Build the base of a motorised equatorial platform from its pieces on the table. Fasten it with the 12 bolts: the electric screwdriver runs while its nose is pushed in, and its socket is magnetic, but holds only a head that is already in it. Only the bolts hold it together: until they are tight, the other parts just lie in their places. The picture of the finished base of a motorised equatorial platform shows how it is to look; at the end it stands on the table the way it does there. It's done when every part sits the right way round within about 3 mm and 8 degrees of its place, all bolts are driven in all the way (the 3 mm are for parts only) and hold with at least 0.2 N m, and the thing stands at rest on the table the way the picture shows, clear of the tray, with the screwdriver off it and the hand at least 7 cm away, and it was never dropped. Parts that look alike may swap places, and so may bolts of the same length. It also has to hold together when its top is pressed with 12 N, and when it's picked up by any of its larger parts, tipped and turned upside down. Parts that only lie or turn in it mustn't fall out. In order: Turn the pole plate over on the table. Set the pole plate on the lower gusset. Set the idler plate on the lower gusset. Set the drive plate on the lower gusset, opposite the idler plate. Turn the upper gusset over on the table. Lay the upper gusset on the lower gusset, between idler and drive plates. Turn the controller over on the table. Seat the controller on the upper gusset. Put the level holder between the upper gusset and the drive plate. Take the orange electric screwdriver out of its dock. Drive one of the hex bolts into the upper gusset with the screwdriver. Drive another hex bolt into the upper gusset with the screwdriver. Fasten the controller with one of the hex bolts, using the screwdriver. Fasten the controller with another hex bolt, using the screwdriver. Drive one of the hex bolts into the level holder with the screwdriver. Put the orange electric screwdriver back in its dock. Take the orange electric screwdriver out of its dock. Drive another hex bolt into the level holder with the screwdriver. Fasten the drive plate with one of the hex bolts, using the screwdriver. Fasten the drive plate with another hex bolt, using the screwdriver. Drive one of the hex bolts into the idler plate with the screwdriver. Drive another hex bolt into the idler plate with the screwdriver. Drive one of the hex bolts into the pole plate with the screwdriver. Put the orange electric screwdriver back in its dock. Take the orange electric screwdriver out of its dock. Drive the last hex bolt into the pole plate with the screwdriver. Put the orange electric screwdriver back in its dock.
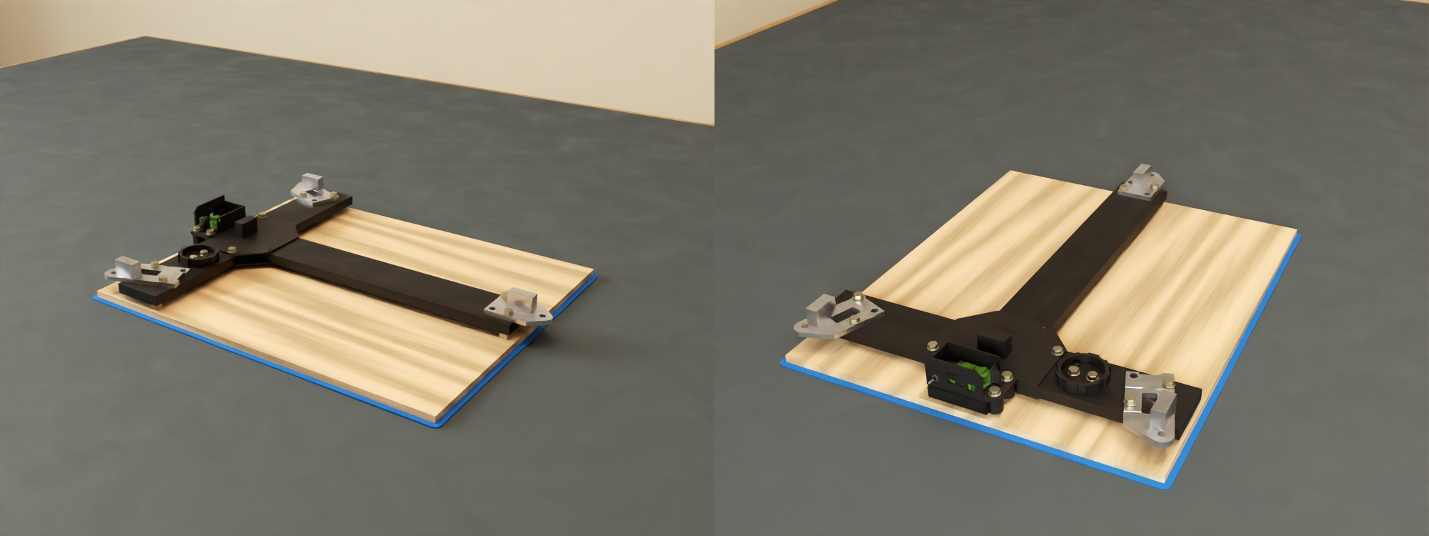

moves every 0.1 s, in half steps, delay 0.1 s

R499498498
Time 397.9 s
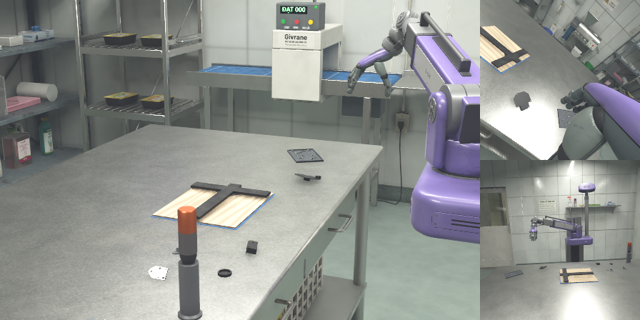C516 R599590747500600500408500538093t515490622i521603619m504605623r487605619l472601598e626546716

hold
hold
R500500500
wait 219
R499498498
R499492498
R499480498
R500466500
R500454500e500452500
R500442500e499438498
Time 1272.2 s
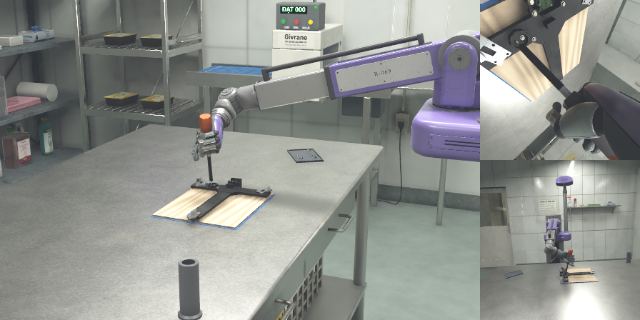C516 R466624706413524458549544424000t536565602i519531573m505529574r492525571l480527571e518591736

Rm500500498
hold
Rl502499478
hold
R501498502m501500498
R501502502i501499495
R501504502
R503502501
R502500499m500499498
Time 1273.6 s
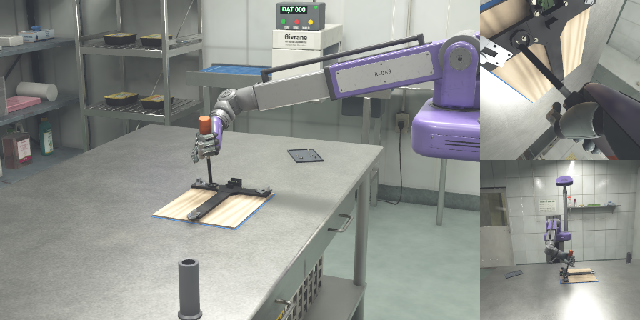C516 R465626706413525458549544425000t536565602i519531573m506529574r492525571l480527571e517592735

R507490519482500504500
R508486525476500505500
R507488528476500505500t498503498
R507490528478500506500
R505492520484500503500
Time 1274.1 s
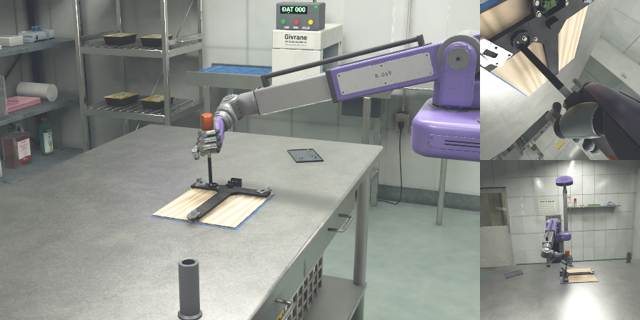C516 R466624710412514455547533418000t536565602i519531573m506529574r492525571l480527571e519597743

R504494509492500502500
hold
hold
Rm499500498
Ri500499495
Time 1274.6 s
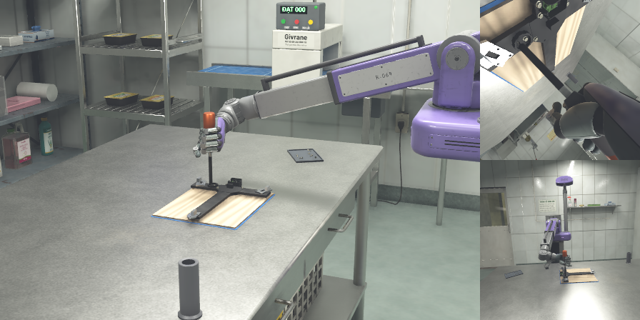C516 R467623713412509454547527416000t536566602i519531573m505529574r492525571l480527571e519600746

hold
Rl502499478
hold
hold
Rm501501498
Rl503500478
Ri501499495
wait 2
Rm500500498
hold
Rt498502499
hold
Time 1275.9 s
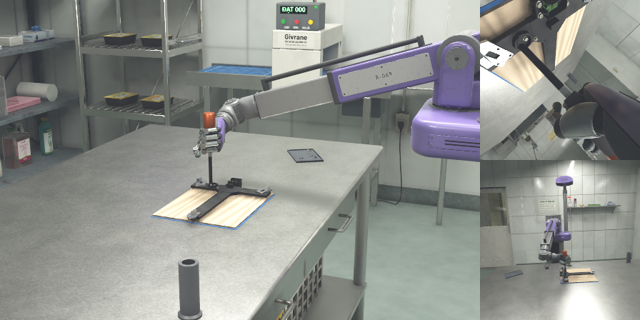C516 R467623713412509454547527416000t536566602i519531573m506529574r492525571l480527571e519600746

Rm500499498
hold
hold
hold
hold
hold
hold
hold
Rm500500499
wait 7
Rr499502482
Rl502499478
hold
hold
hold
Rm499500498
hold
Ri500499496
Rl503500478
hold
Ri501499496m501500498
hold
hold
R503498501r500503483
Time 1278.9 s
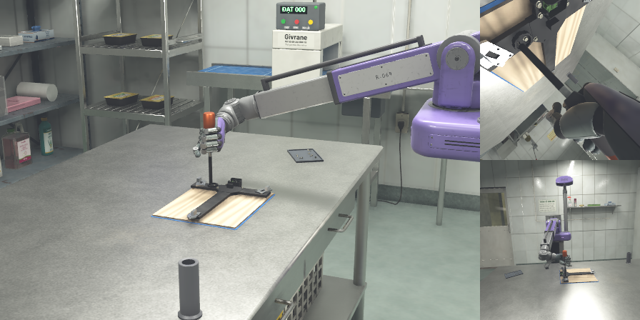C516 R467623713412509454547527416000t536565602i519531574m506529574r491525571l480527571e519600746

hold
R500498500
R499500498
hold
R503498496
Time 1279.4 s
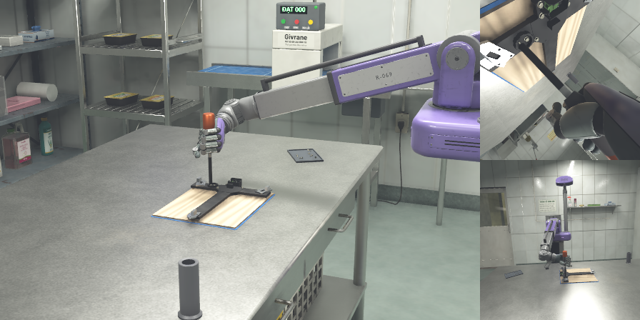C516 R466624713412509454547527416000t536565602i519531574m506529574r492525571l480527571e519600746

hold
R506496499
R506498504
R504498505
R503498505
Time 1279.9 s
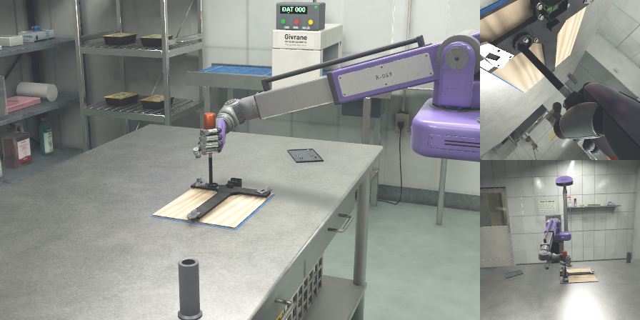C516 R467624713412509454547528416000t536565602i519531574m506529574r492525571l480527571e519600746

R500500504
R499500503
R498500501t498503498
R499500498m500501499
R501500497
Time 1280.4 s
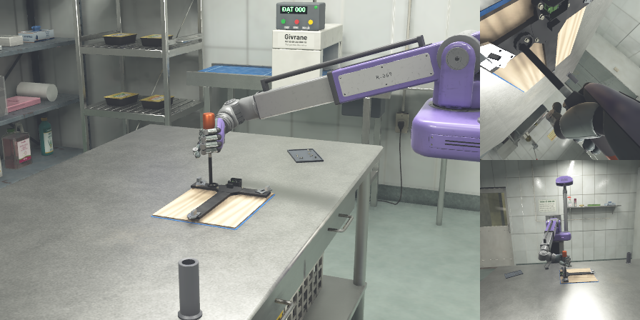C516 R466624713412509454547527416000t536565601i519531574m506529574r492525571l480527571e519600747

R503502496
hold
R502504499t498503499m500500498
R503504501l502499478
R503504501
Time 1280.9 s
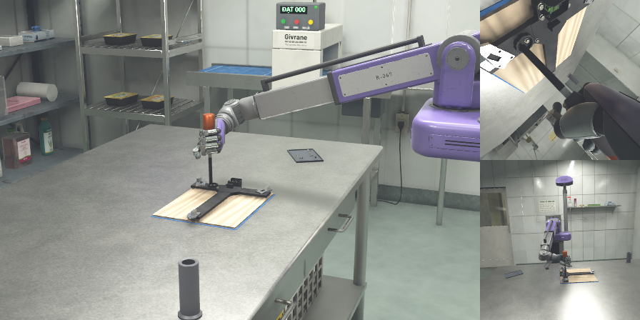C516 R466624713412510454547527416000t536565602i519531574m506529574r492525571l480527571e519601746

hold
hold
Rm500499498l503500478
R500504500
hold
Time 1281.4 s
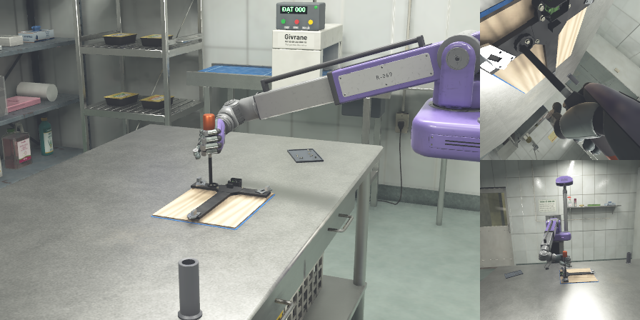C516 R466625713412510454547527416000t536565602i519531574m505529574r492525571l480527571e519601746

hold
hold
R503504501i501499495
Rt499503498
Rm500500498
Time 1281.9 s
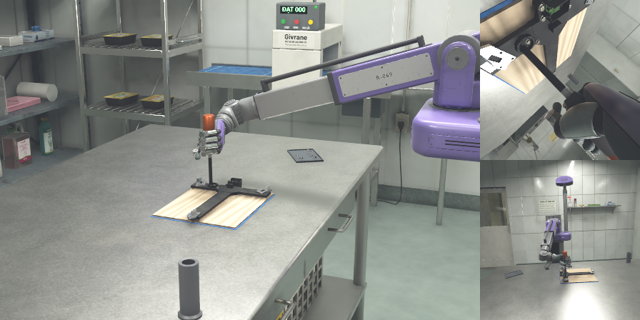C516 R466625713412510454547527416000t536565602i519531574m505529574r492525571l480527571e519601746

hold
hold
R503504501
hold
hold
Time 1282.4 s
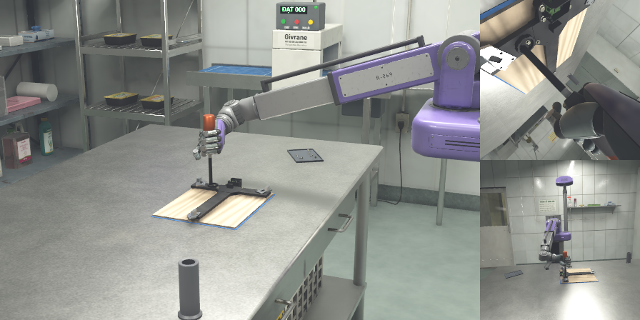C516 R467625713412510454547527416000t536565601i519531574m505529574r492525571l480527571e519601746

hold
Rt498504498
hold
R503504501
hold
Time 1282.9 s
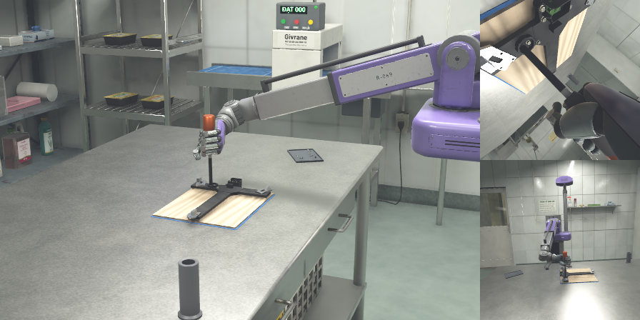C516 R467625713412510454547527416000t536566601i519531574m505529574r492525571l480527571e519601746

hold
R503504501i500499495
Rr501503482
hold
hold
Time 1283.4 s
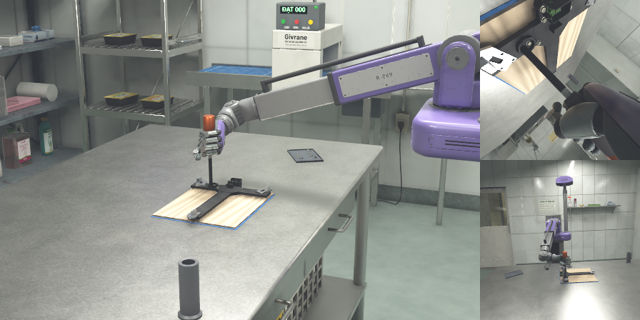C516 R467625713412510454547528416000t536566601i519531574m505529574r492525571l480527571e519601746

R504504503m500501498l504500478
Rt498503499
Ri501499495r500503482
R503504501l503500478
hold
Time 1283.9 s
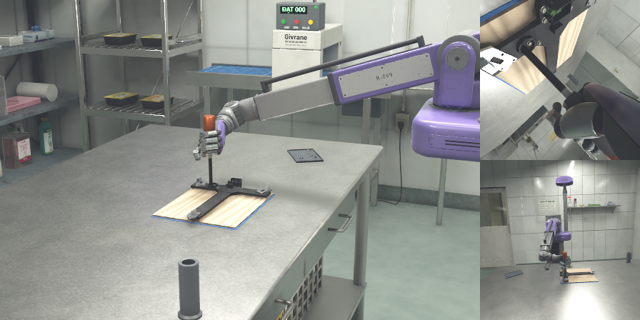C516 R467626713412510454547527416000t536565602i519532574m505529574r492525571l480527571e519602746

hold
Rm500500498
hold
hold
Rm501499498
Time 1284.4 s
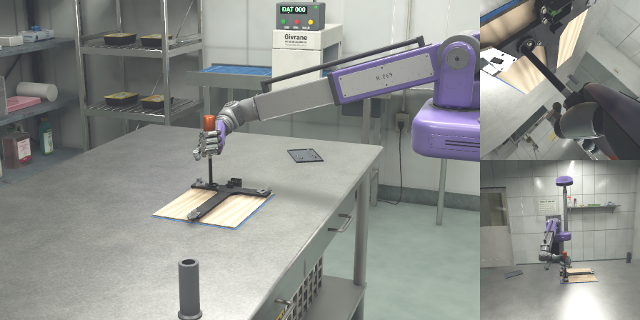C516 R467626713412510454547527416000t536565602i519531574m505529574r492525571l480527571e519602746

hold
Rr499503482
hold
Rt498503498m500500498l503500479
hold
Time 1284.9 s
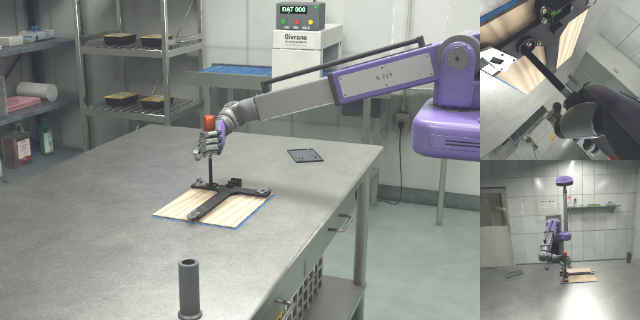C516 R467626713412510454547527416000t536565602i519532574m506529574r491525571l480527571e519602746

hold
Rr500503482
R503504501l502500479
hold
hold
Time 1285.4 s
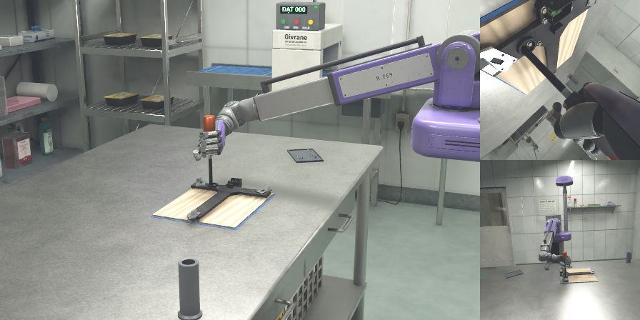C516 R467626713412510454547527416000t536565602i519532574m506529574r491525571l479527571e519602746

Rm499500498r501503482l503500479
hold
hold
hold
Rt499503498
hold
Rm501500498
hold
hold
Rl503500478
hold
hold
Rr500502482
Rt498503499
hold
hold
Ri501498495
hold
hold
Rm499501498
hold
Ri501499495
Rm500500498l504500478
hold
Rt498503498
Rl503500478
hold
Rm501500498
hold
hold
hold
hold
Rm500499498
Rl503500479
hold
hold
Ri501499494
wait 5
Rm499500498
hold
hold
hold
Rm500501498
hold
Ri500500495
R504502503m501500498
R504494503
R504486505
R511484508501500502500
R519484513504500500500
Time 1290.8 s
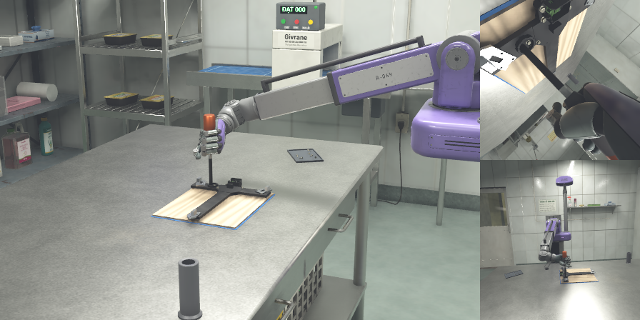C516 R467625713412509454547527416000t536565602i519532574m506529574r492525571l480527571e519601747

R534486519512502497500
R544490523518504496500i501499495
R556498533524506495500
R564506542527506496500r499502481
R570512544528506493500
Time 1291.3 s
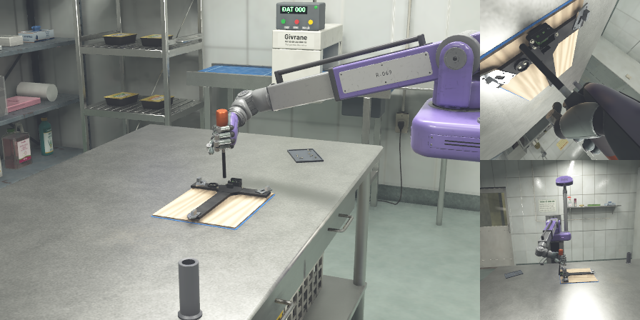C516 R478624720410517459544539419000t536565602i519532573m506529574r492525571l480527571e529595748

R571514546528506493500i501498495
R571514546531508494500m500499498
R571514546531508494500
R569514547528508493500
R566516551530506493500
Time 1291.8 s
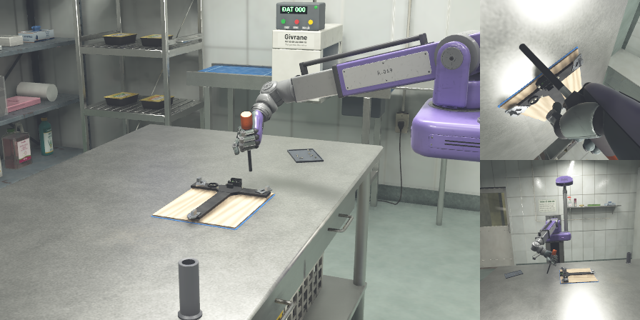C516 R496628733409529471541557429000t536565602i519531574m506529574r491525571l480527571e548589750

R567516552530506493500
R568516550528508493500r500502482
R569520551531508494500m499500498
R570524553531508494500
R570526555530508493500
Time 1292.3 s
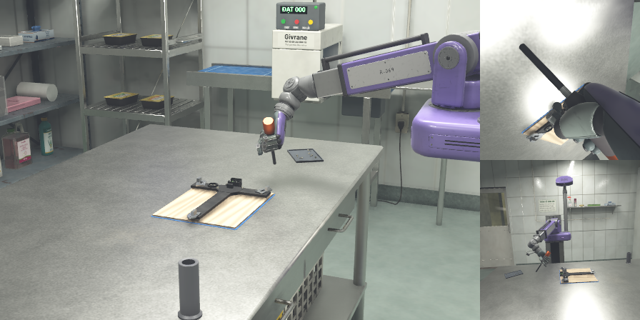C516 R514634748409538485539573444000t536565602i519531574m505529574r492525571l480527571e564586751

R570526558530508493500
R570524560530508493500
R571524561528508493500
R569526560528508493500m501500498
R567530561528508493500
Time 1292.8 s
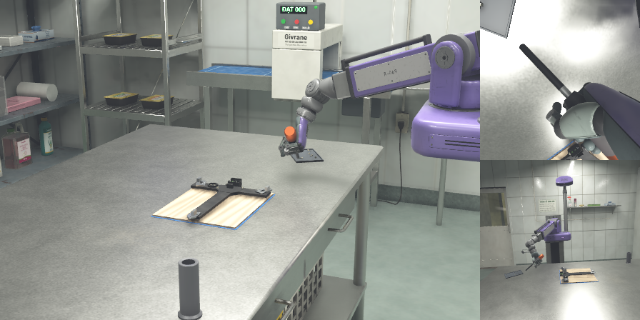C516 R533641764410544502540583462000t536565602i519531574m505529574r492525571l480527571e580587752

R557530555526508494500
R544528546522508494500
R531522532
R518516518
R509510509r501503482
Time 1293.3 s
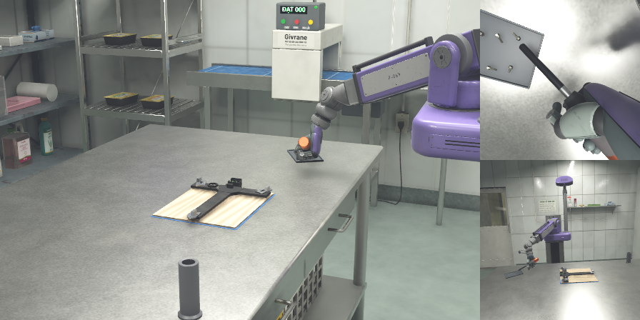C516 R545649776412545514540588475000t536565602i519531574m506529574r492525571l480527571e590592753

hold
Rm500501498
hold
hold
Rr500502481
hold
Rr499502482
Rm499500499
hold
Rt499503498
Rm500499498
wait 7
Ri500499495
Rm501500499
hold
Rt498503499
hold
hold
Rr500503482
hold
hold
hold
Rm499500498
hold
hold
Rl503500478
Ri501499495
hold
hold
Rm501501498
hold
hold
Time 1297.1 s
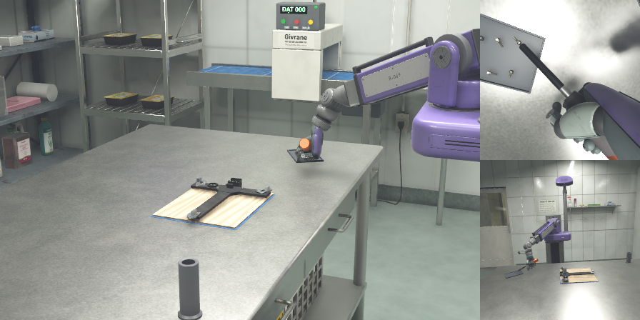C516 R545650777412545514541588475000t536565602i519531573m506529574r492525570l480527571e590593754

hold
hold
hold
Rm500500498
Rt498503498
hold
Rm499499499
hold
hold
Rt498503499
hold
hold
Rm501500498
Rl502500479
hold
hold
hold
Rl503500479
hold
hold
hold
hold
Rm499500498
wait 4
Rt498503498
Rm501500498
hold
hold
hold
Ri501499496
Rt498502499
R502502499502500499500
R502506499504500498500
R504506503504500498500
R503504505
R505502511m499500498
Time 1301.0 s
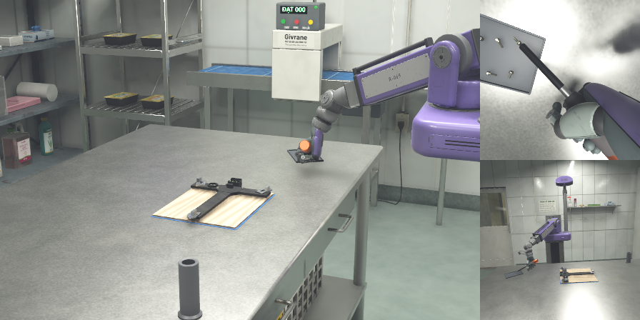C516 R545651777412545515541588476000t536565602i519532574m506529574r492525570l480527571e591594754

R507500519
R508498523
R509498524
R511498519500496500500
R513498514500494500500
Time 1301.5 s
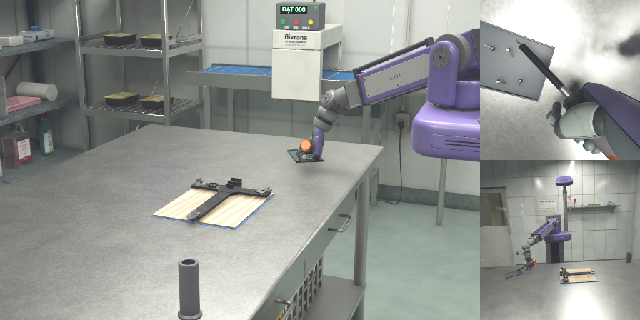C516 R547652782412545515541588477000t536565602i519532574m505529574r492525570l480527571e591595758

R510498513499494498500r499502481
R504498518499494498500m501501499
R500498522
R498500523
R499500525m500500498
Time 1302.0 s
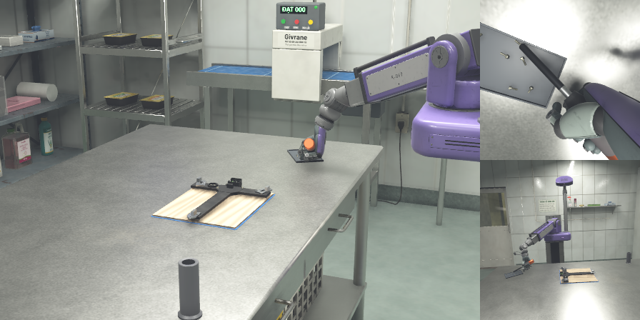C516 R548652787411545511542588479000t536565602i519532574m506529574r491525570l480527571e593595763

R499498527
R498498528r500502481
R497498526
R496498524i500499496
R496496524
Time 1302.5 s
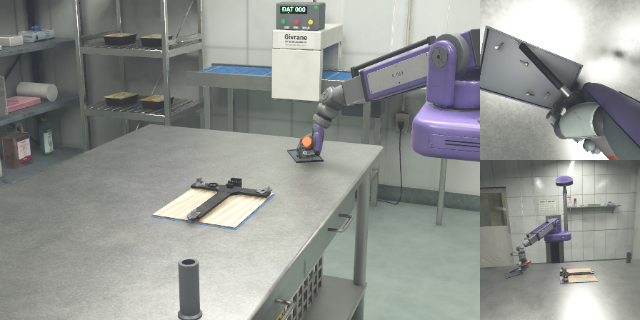C516 R548652794411545511542588479000t536565602i519531573m506529574r492525570l480527571e591596770

R497496526m500499498
R499496525
R499496521r500503482
R499496516
R499496512t499503499
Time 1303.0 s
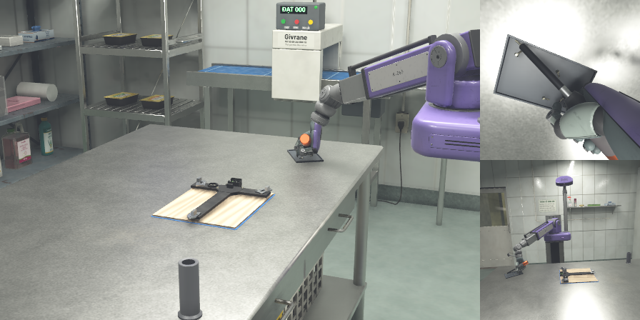C516 R546652801411545511542588479000t536565602i519532574m506529574r492525570l480527571e590596777

hold
R501496497
R499496494
R498494492
R499494494t498503498
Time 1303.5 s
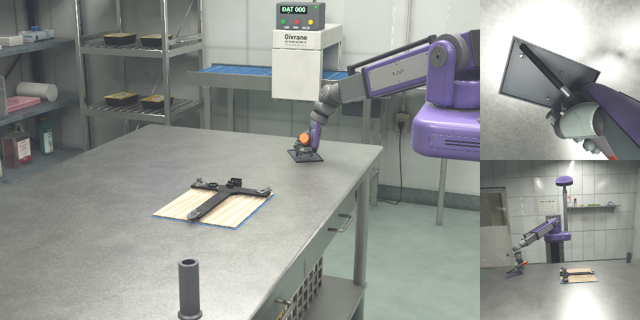C516 R546651802411545511542588479000t536565602i519532574m506529574r492525570l480527571e590596778

R500494496i501498496
R501496497
hold
Rm500500498
hold
Ri501499495
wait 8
Rm499501499
hold
hold
hold
hold
Rm501500498
hold
hold
hold
Rm500499498
hold
hold
hold
Ri501500496
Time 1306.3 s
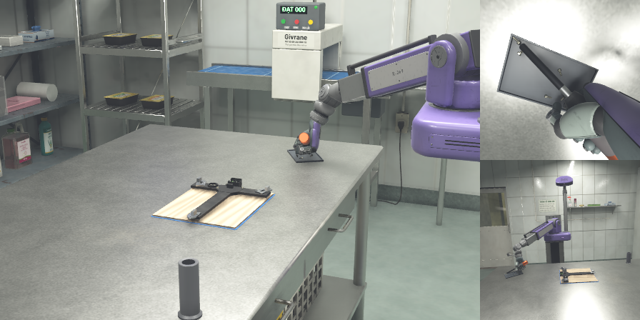C516 R546651801411545511542588479000t536565602i519531574m506529574r492525570l480527571e589595777

hold
hold
hold
hold
hold
hold
Ri501499496
hold
hold
hold
Rm500500498
hold
hold
Ri500498495
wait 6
Ri501499496
hold
hold
Rm500501499
hold
hold
hold
hold
Rm500500498
hold
Rm500499498
hold
hold
hold
hold
Rl502500479
hold
hold
hold
hold
hold
Rl503500479
hold
hold
hold
hold
Rr499502482
hold
hold
R504494500496496500500
R507490501494494501500
R501494506494502501500
R494500512498510501500
R495502509500508500500
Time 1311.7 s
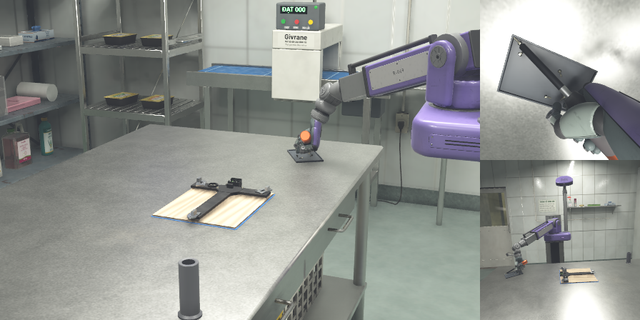C516 R546650801411544508541588476000t536565602i519531574m506529574r491525570l480527571e590595779

R499502503r500503482
R503500501
hold
R504498503
R504498503
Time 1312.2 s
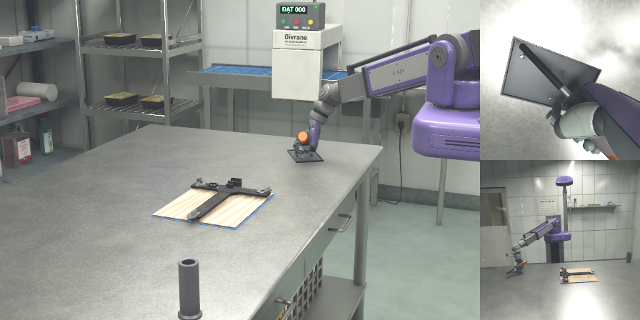C516 R546651803411544512540588475000t536565602i519531574m506529574r492525570l480527571e590596779

R503496505501504506500m499500498
R501494506504508514500
R502492508504510518500i501499495
R500492509505510520500
R500490509506510522500m501500498
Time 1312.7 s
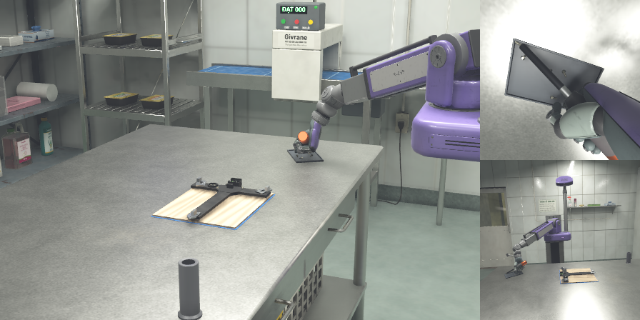C516 R545650804409536517532592475000t536565602i519531574m505529574r492525570l480527571e592597778

R502490508506510522500
R502492508505510520500
R502492508505510520500
R502492508506510522500
R503492507506510522500
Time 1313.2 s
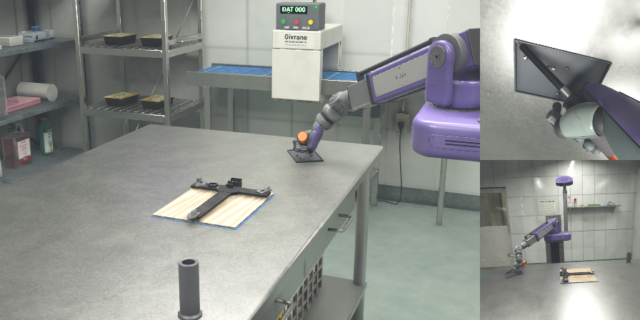C516 R545647806406518528512597479000t536565602i519531573m506529574r492525570l480527571e597601773

R503492507505508520500
R503492505504508518500r501503482
R502492504502506513500
R503490501
R503490501
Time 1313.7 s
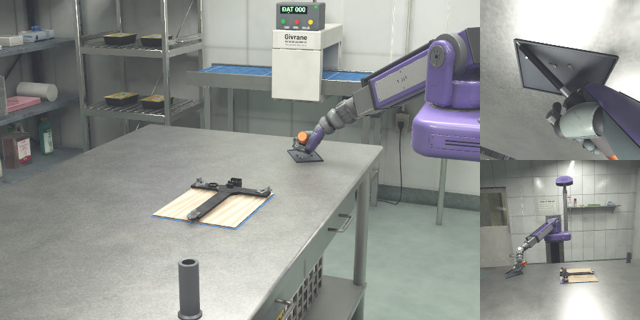C516 R545644807407502537495598483000t536565602i519531573m506529574r492525570l480527571e601605770

R501492497
R499494494r500503482
R498496492
R498498492m500501499
R500498491r499503482
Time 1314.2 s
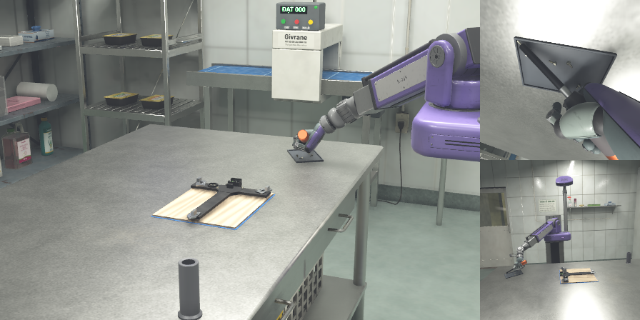C516 R545643807407501537494598483000t536565602i519531573m506529574r492525570l480527571e601604769

R499498494
hold
Rm500500498
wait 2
Rm500499498
hold
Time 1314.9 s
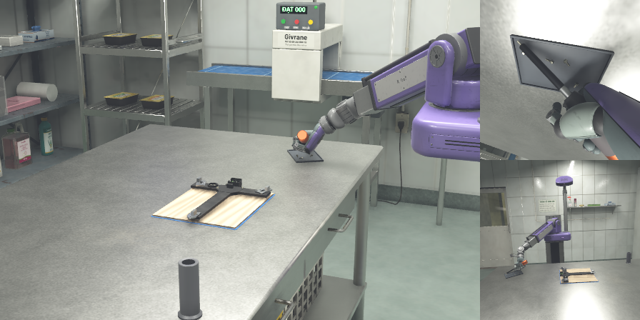C516 R544643805407501537494598483000t536565602i519531573m506529574r492525570l480527571e601604768

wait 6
Rm500500499
Rr500503482
hold
hold
Ri500500496
hold
hold
Ri501499496
hold
hold
hold
hold
Rm500500498
hold
hold
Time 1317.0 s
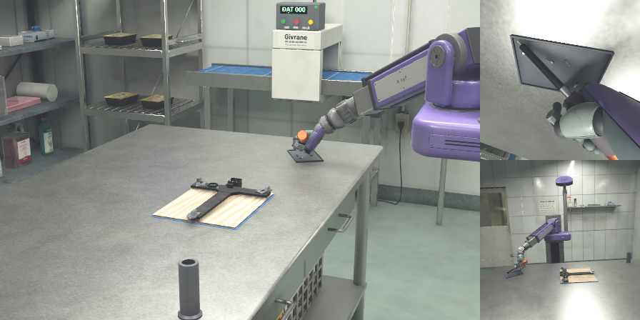C516 R544643806407501537494598483000t536565602i519532573m506529574r492525570l480527571e601604768

hold
hold
hold
hold
hold
Ri501498496
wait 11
Ri501499495
hold
